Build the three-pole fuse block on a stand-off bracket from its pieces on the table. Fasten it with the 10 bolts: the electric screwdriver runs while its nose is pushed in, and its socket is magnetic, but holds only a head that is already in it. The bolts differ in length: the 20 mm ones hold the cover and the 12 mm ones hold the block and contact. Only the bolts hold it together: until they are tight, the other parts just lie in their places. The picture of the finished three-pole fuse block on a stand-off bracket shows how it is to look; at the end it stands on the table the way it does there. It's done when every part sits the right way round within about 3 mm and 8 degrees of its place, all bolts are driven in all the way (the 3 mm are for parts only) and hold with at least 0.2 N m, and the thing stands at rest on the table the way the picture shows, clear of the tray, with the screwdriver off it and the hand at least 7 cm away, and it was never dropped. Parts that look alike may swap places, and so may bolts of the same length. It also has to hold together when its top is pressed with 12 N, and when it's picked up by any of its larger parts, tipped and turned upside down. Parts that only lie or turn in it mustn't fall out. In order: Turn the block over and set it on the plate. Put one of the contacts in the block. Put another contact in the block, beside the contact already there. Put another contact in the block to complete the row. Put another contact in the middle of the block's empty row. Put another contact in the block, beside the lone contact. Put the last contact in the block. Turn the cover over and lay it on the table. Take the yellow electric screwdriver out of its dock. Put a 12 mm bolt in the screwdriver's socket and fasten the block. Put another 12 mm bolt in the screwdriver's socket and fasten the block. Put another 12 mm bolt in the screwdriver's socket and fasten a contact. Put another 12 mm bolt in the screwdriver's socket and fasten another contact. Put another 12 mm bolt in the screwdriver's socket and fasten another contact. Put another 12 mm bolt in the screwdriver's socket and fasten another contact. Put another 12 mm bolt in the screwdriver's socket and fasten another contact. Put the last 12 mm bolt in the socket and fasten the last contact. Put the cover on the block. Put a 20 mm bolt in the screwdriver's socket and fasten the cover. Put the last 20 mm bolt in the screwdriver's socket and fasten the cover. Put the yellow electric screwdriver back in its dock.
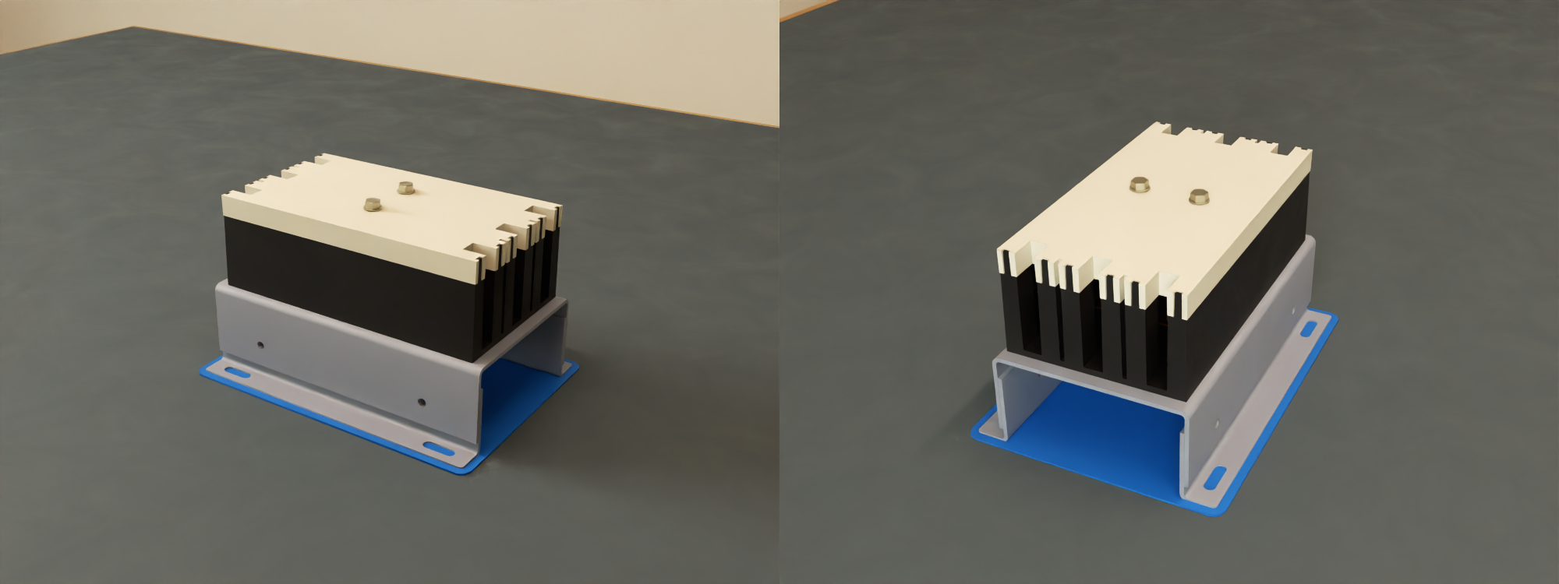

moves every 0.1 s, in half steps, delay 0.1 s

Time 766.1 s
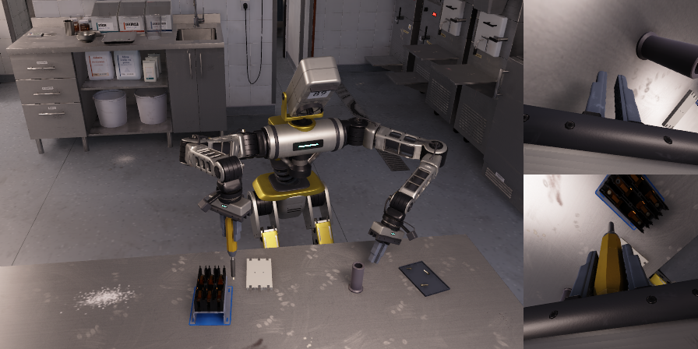C529 R473709528500600500417500556030e446673592 L596766573467591475423458451012e653700645

R441494465 L583510513538440481500
R454502473 L577512512532444479500
R475512483 L567510510526452480500
R489518492 L555506508522460482500
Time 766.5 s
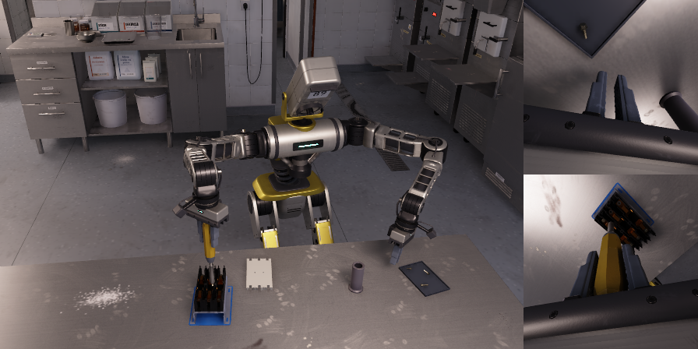C529 R461709521500600500417500556030e450673590 L613768575487599491449485415012e652697643

R498516498 L540504505515468486500
R500512500 L526502503508478489500e494488491
L518502503505486493500
L512500502503492494500
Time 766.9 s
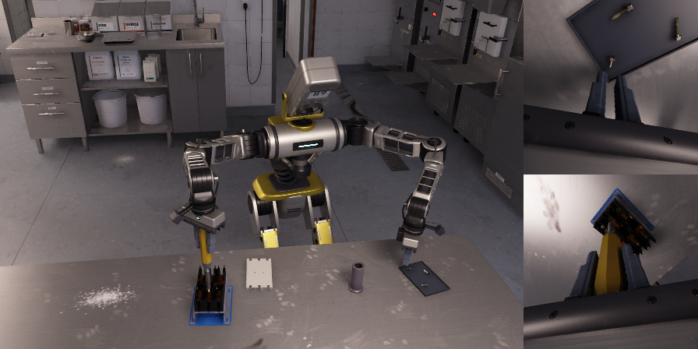C529 R460712520500600500417500556030e448674590 L621769576498600499468498405012e650695641

L506502501
L502500498500498498500
L500500500
hold
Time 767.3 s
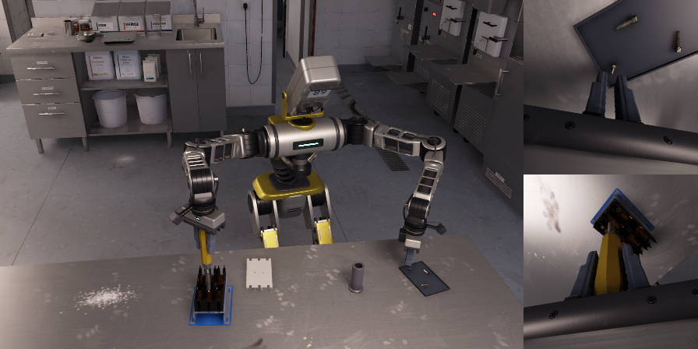C529 R460712520500600500417500556030e448674590 L622769576500600500470500404012e650695641

hold
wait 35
R500500500
R498512498
R496526497
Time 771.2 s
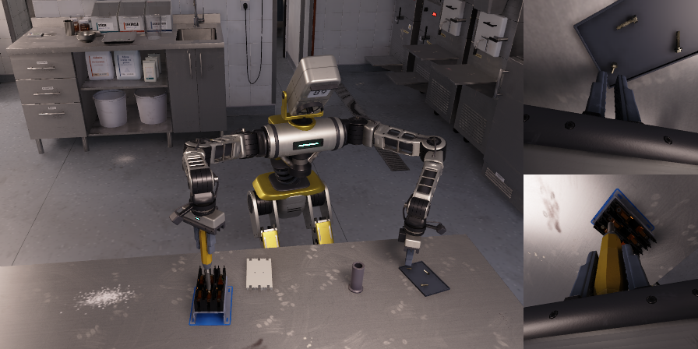C529 R460713520500600499417500556030e448675590 L622769577500600500471500404012e650695641

R496528497
R498522498
R500512498
R500508500
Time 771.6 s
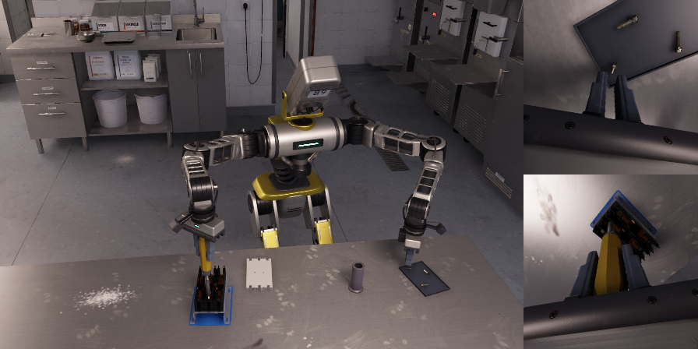C529 R460718519500600500417500556030e447677590 L622769577500600500471500404012e650695641

R500504500
R500502500
R502500498
R502500500
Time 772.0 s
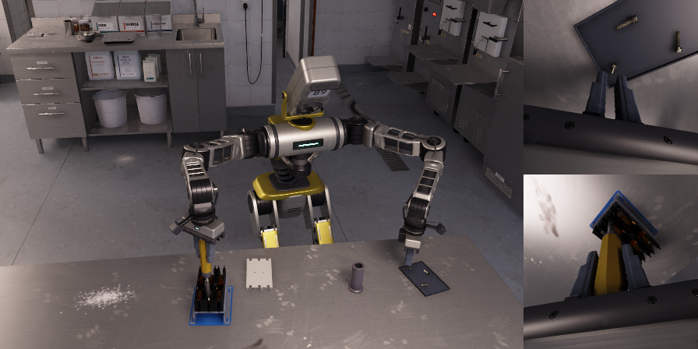C529 R460719519500600500417500556030e447677589 L622769577500600500471500404012e650695641

R500500500
R500502500
R500502500
hold
